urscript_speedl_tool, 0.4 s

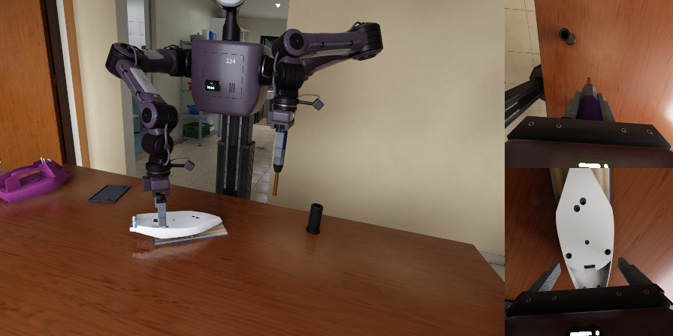R -240 419 752, 2 100 -2, 38 -3 -93, 110. L 97 211 784, -1 100 0, -28 0 -96, 29. Base. Camera 493, 3 32 95, 100 -8 0

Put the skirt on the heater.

speedl(in_tool([0.000, 0.002, -0.074, 0.00, 0.00, 0.00]), a=5) # right
rq_move(0) # right
speedl(in_tool([0.000, 0.000, 0.000, 0.00, 0.00, 0.00]), a=5) # left
rq_move(255) # left
set_base([0.000, 0.000, 0.000])
